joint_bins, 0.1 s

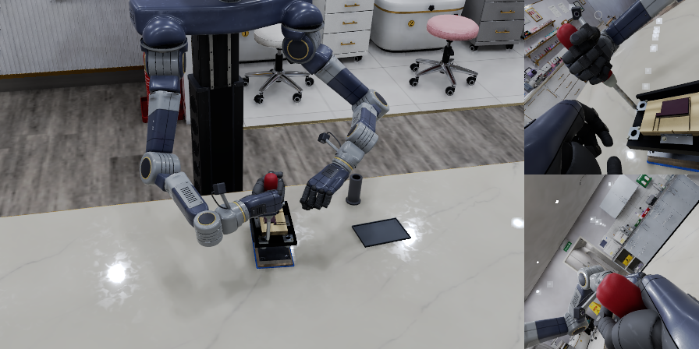R joints 21 40 -36 53 119 -97 -2, 456 -25 260, -77 63 10, 63 77 7, 0, tips 35 62 103, 20 36 71, 5 36 68, -9 32 63, -22 31 60. L joints 52 50 -80 92 83 -56 -43, 495 67 152, 11 -26 -96, -36 89 -28, 5, tips 18 -33 107, 18 -62 108, 6 -43 74, -10 -40 66, -21 -39 59. Torso joints 592. Base. Camera 1620 -558 1149, -76 32 -57, 38 93 2

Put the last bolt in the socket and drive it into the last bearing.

128 128 128 129 128 128 128 0 128 128 128 128 128 128 128 128 128 128 128 128 128 128 128 128 128 128 128 128 128 128 13 128 128 128 128 128 128 128 128 128 128 128 128 128 128 128 128 128 128 128
